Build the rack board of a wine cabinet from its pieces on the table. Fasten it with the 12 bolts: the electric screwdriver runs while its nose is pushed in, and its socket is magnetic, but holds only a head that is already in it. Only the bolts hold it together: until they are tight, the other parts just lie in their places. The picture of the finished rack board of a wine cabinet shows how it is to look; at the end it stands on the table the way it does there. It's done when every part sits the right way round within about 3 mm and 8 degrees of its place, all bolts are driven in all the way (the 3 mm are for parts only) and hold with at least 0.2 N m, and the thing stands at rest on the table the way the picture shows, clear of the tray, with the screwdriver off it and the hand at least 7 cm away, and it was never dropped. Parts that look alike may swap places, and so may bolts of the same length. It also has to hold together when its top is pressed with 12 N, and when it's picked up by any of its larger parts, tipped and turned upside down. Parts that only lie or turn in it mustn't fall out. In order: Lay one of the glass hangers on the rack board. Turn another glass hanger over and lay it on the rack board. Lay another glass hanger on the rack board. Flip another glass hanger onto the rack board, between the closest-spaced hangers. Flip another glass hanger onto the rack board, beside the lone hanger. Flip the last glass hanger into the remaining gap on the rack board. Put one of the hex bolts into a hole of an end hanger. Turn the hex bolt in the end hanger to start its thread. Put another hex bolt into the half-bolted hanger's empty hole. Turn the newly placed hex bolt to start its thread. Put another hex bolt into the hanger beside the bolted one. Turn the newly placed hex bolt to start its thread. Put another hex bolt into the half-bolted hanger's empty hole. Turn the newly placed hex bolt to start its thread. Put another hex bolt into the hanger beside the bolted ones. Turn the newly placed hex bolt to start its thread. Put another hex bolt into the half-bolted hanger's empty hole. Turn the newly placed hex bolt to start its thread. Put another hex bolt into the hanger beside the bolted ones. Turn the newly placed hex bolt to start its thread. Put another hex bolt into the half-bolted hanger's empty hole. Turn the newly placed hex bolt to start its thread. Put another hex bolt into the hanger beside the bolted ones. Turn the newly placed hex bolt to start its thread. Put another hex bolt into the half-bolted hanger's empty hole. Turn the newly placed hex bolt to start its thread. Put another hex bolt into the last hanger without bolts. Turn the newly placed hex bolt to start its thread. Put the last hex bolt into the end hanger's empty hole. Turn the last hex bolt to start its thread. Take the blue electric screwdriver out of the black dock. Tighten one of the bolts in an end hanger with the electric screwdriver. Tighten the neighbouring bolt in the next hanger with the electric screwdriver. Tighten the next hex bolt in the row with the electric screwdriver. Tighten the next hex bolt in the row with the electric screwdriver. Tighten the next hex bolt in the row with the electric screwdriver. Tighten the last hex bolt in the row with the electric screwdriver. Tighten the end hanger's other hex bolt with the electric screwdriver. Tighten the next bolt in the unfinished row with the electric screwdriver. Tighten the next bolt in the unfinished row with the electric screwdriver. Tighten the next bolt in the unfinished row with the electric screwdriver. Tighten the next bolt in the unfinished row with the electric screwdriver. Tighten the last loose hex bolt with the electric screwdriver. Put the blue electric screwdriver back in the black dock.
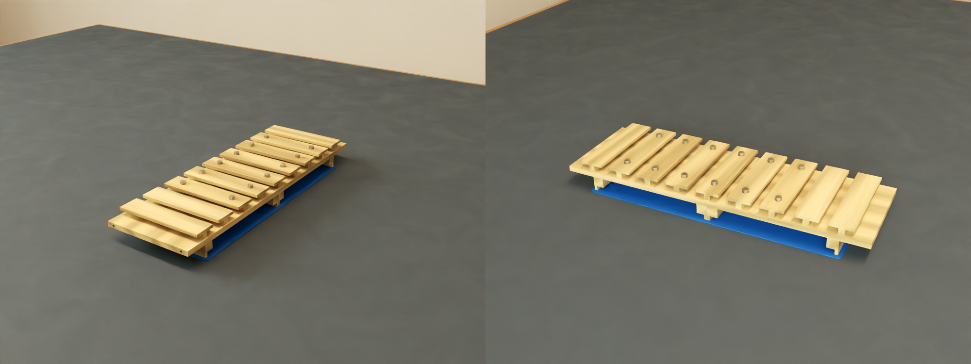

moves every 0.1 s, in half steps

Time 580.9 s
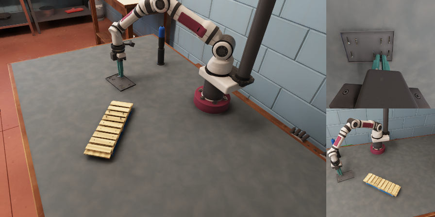C541 R451668515502600500444501583006

R498446484508492501500
R497444463518482503500
R497448441529468503500
R497458424538460502500
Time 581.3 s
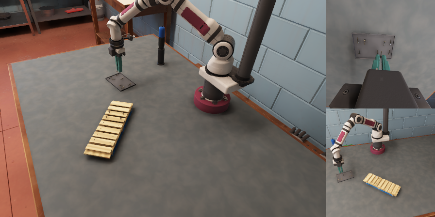C541 R450657508499599512434490575006

R496468411545454500500
R494476405549450502500
R493484401551446502500
R494490399552444503500
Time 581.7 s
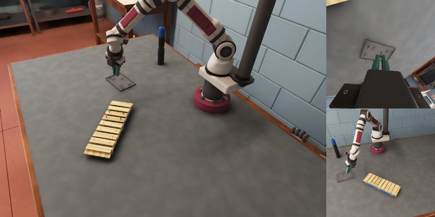C541 R449652489487589543414468540006

R494494399552446503500
R493496396552444505500
R493498396552444505500
R493498395554444506500
